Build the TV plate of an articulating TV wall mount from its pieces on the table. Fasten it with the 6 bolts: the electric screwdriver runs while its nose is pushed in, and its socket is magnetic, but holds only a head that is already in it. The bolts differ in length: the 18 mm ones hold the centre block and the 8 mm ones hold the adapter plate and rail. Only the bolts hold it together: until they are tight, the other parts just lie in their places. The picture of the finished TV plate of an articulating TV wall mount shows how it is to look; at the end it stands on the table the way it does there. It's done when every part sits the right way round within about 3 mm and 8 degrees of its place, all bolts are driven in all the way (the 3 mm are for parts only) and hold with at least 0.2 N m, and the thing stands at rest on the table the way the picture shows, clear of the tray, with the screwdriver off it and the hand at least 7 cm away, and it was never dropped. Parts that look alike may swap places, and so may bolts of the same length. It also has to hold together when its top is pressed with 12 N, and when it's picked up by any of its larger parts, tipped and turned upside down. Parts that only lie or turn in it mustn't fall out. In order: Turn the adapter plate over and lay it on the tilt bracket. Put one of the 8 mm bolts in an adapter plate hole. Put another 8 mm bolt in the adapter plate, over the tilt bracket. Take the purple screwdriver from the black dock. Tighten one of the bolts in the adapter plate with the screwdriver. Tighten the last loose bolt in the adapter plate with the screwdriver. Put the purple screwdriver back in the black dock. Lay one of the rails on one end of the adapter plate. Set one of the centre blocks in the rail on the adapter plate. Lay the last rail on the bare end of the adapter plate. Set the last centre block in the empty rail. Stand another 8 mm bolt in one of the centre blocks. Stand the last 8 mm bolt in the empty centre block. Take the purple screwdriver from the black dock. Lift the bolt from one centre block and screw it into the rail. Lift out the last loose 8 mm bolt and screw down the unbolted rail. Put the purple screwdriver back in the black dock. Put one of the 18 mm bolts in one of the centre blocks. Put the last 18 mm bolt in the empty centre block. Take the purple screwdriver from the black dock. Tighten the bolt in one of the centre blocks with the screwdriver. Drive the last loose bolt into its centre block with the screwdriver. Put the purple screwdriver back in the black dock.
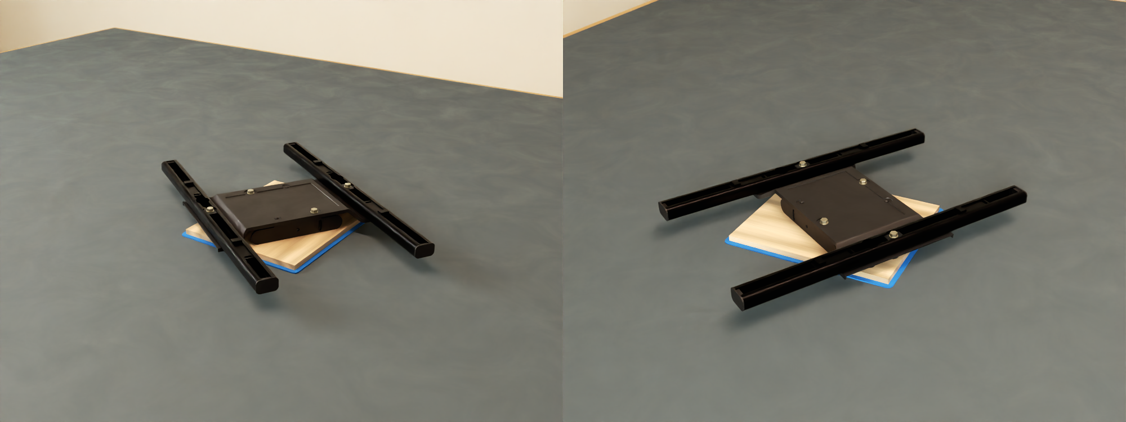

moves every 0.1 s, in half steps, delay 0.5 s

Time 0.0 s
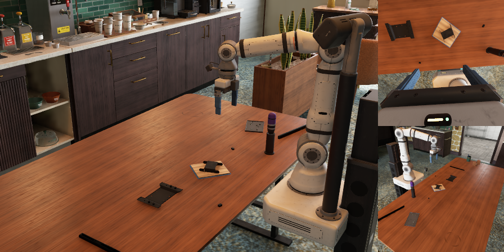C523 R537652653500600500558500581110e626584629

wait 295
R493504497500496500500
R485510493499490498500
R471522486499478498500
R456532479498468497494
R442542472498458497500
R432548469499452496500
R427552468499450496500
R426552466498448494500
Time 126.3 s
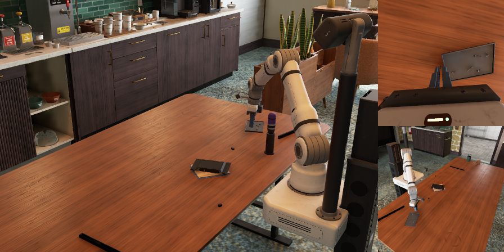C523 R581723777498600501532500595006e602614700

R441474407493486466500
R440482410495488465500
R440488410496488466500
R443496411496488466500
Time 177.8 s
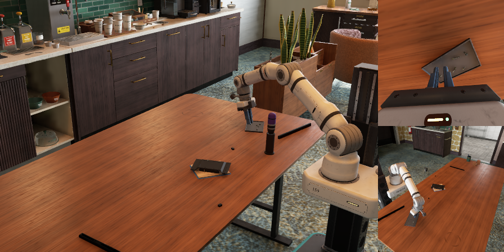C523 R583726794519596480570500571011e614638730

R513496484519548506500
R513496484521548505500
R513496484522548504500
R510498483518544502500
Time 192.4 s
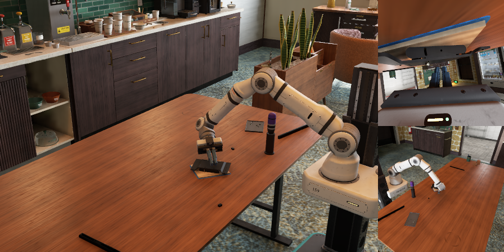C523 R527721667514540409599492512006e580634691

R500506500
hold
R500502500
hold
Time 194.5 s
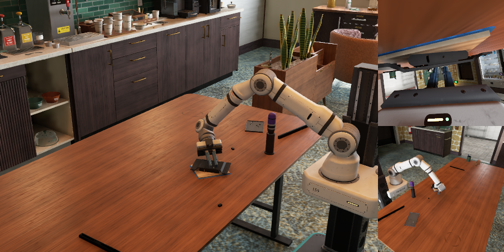C523 R527723667514540409599492512013e579635691

hold
hold
hold
hold
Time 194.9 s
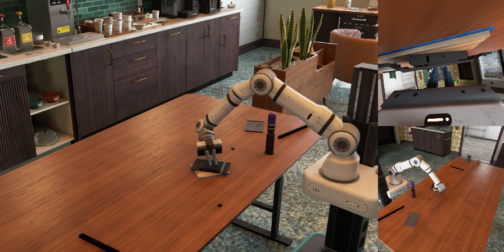C523 R527723667514540409599492512013e579635691

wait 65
R500498500
R500496500
R500490500
R500482500
R503472501502500499540
R508468504506502501540
R517466510514502503540
R530466518524506503540
R541464525535508505534
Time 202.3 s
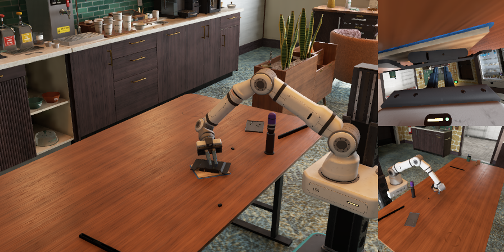C523 R527722667514540409599492512013e579635691

R552460532543510506500
R558456538549512505500
R560454541553514502500
R563454542553514502500
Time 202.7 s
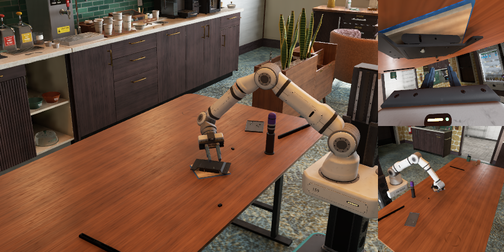C523 R530715669512548413599492509041e585625689

R560452541553512500500
R558452542552512498500
R558454542554514497500
R562458540553514495500
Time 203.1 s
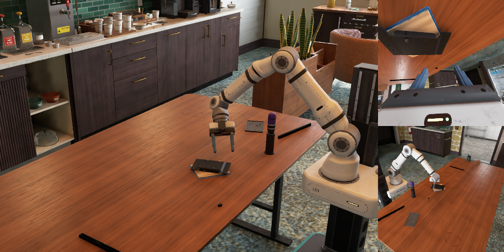C523 R540707675505570429600493500066e598610684

R563464539553514492500
R563470542552514491500
R561472543552514491500
R562474544551516489500
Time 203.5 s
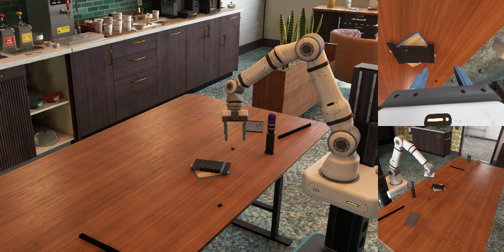C523 R552698683500591459599495488066e619594674

R562474544551516486500
R562476544552516484500
R562474544551516482500
R561474543549516483500
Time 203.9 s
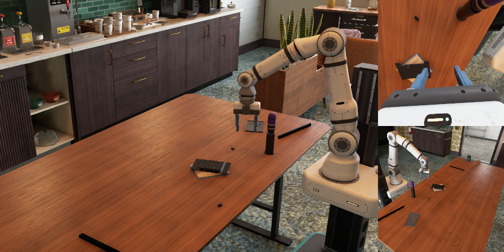C523 R565691691502600494597497476066e636587663

R556474539545514484500
R547480533537512487500
R537494528525510487500
R527508525516506491500
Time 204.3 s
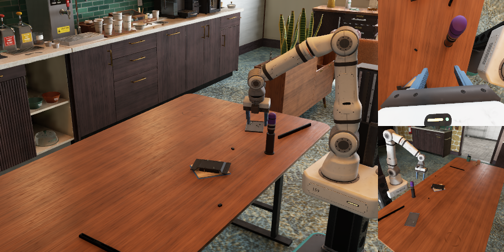C523 R578686700513595528594498465066e646585658

R516516520
R510516515
hold
R501504502
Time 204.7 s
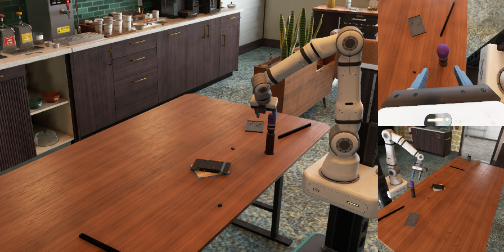C523 R589682708526581552589500455066e650585656

hold
hold
hold
hold
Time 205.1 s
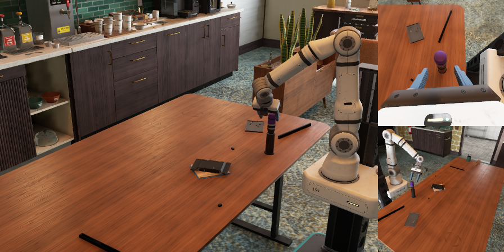C523 R592685711528579554589500454066e648585656

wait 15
R499502503
R501506504
R504514509
R507522514
R512532521
R514540524
R514542527
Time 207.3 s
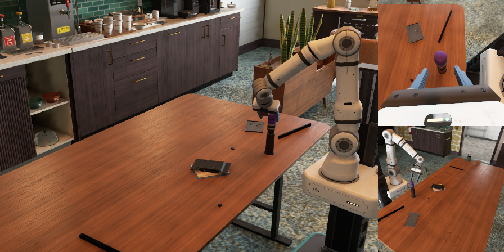C523 R592685711528579554589499454066e648585657

R511540526
R508532522
R506522515
R504512509
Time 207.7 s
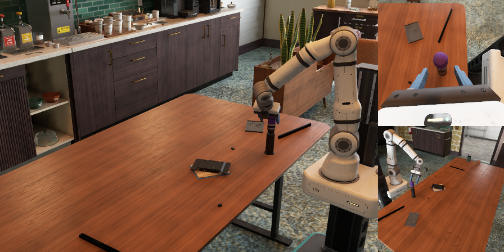C523 R594690714529579554589499454066e645585658

hold
hold
hold
hold
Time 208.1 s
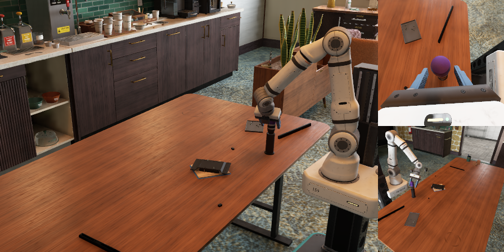C523 R596698720529579554589499454066e640586661

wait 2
R500500500500500500460
R500500500500500500460
R500500500500500500460
R500500500500500500460
R500500500500500500460
R500500500500500500460
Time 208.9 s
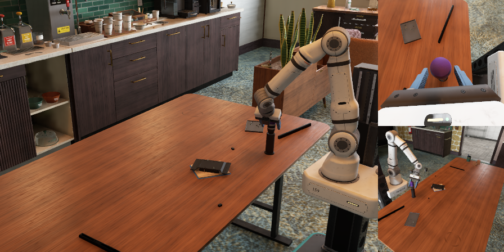C523 R596699720528579554589500454066e639586662

hold
hold
hold
hold
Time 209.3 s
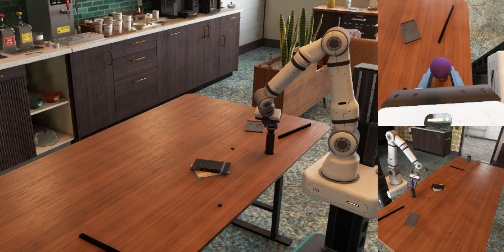C523 R597699720529579554589499454038e639586662

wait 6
R497498499
R497490499
R497478499
R499458498
R501440497
R502422499
R502414499
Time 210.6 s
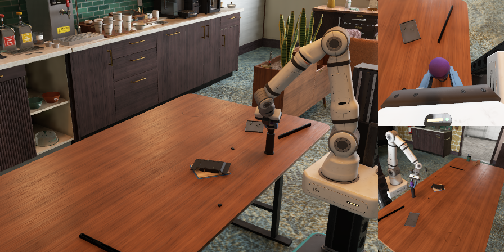C523 R597699720529579554589499454037e639586662

R501416502
R500428500
R496446498502500499500
R487464495502498499500
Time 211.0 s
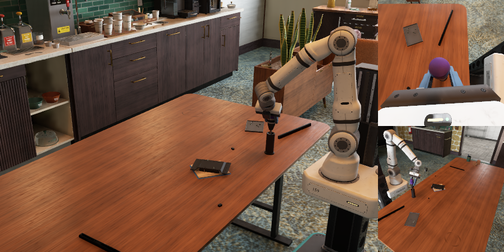C523 R596690720528579554589500454037e645585659

R465482485502492499500
R446496474500484500500
R424502465500478500500
R413502458500474500500
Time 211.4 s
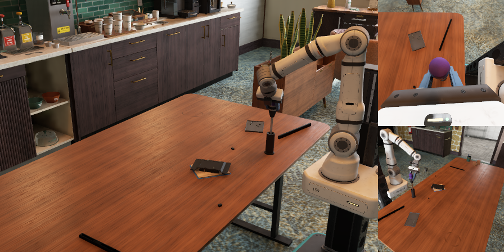C523 R597674720528579554589499454037e655584655

R400500455502472499500
R397500452503470501500
R396504455501470502500
R399508456501470502500
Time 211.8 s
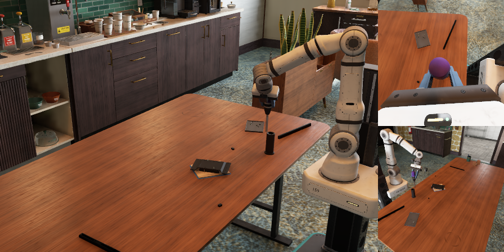C523 R589671716524579557592499461037e654584655

R399514456500472500500
R399518456500472500500
R400526457501472502500
R402530456501470502500
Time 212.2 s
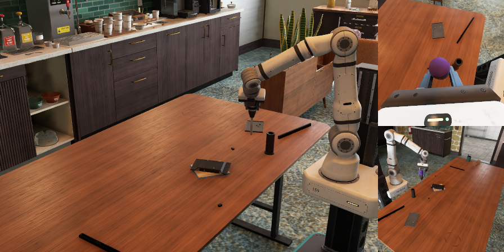C523 R566672706512578562598499482037e642585656

R402530453501470502500
R406526456500472500500
R421522463500478500500
R438522470501482502500
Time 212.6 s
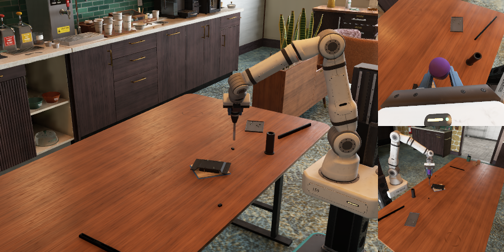C523 R546676698500578563600499501037e629588655

R461526483499488503500
R480530492499492503500
R493526497
R499518498
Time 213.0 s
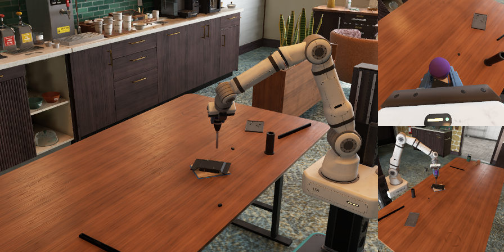C523 R529681690489578562598499518037e619592654

hold
hold
hold
hold
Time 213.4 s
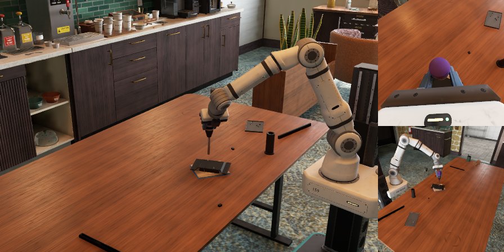C523 R522688687484577561597500526037e612595653

hold
hold
hold
hold
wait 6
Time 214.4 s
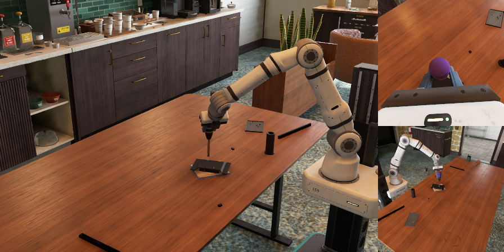C523 R522689687483577561597500526037e611596653

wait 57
R498500501499500496500
R493502505495500493500
R486504512492500488500
R480506516489498484500
R472510522484500477500
R467514523482500474500
R467514523482500474500
R471512518484500477500
R481512511489500484500
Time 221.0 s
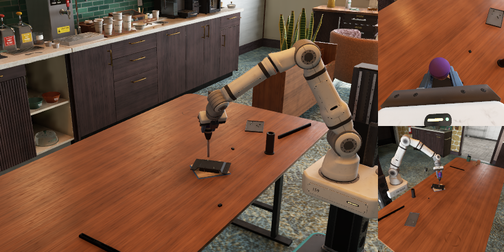C523 R520689688487580559596497526037e609597654

R490512507494500492500
R498508504498500497500
R501504502
hold
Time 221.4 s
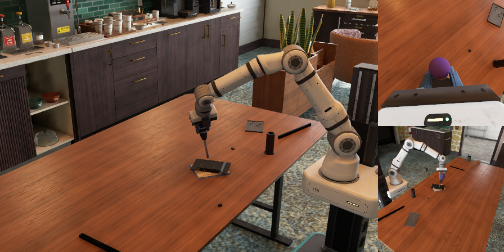C523 R514692693501588548595483528037e599604658

R502500499
hold
hold
hold
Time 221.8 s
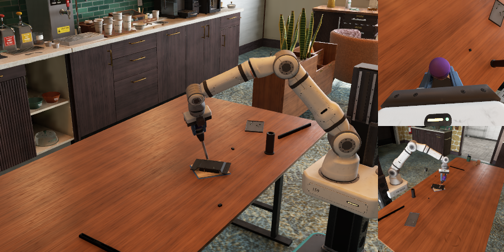C523 R512695694509590543593478529037e593608660

hold
hold
R502502499
R503504498
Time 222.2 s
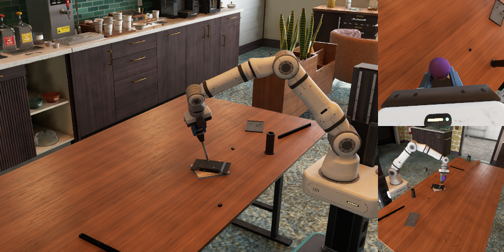C523 R512695694509590543593477529037e593608660

hold
R503506498
hold
hold
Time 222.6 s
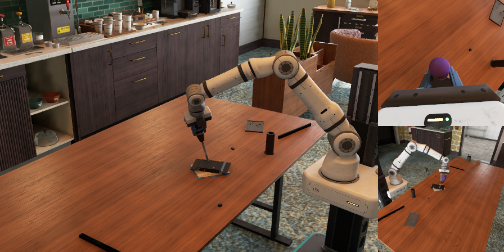C523 R512695694509590543593477529037e593608660

hold
R502506499
hold
R503508498
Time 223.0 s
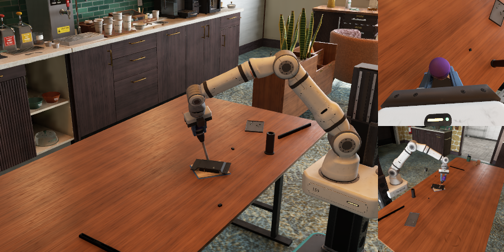C523 R512695694508590543593477529037e593608660

hold
hold
hold
hold
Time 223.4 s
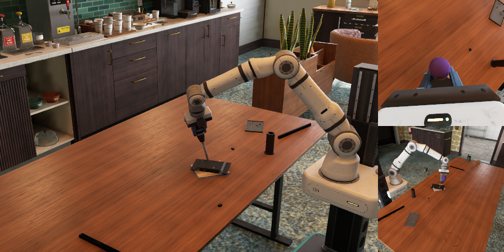C523 R512696694508590543593477529037e593608660

hold
R502508499
hold
hold
hold
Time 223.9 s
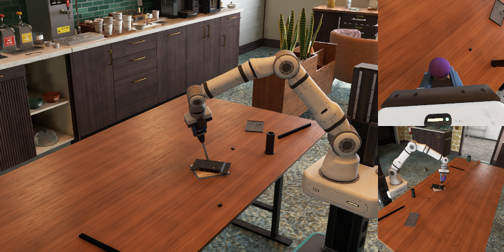C523 R512696694508590543593477529037e593608660

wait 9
R501504502
R500500500
R500494500
R503490498503500505500
R508488494506500508500
R516482489510500515500
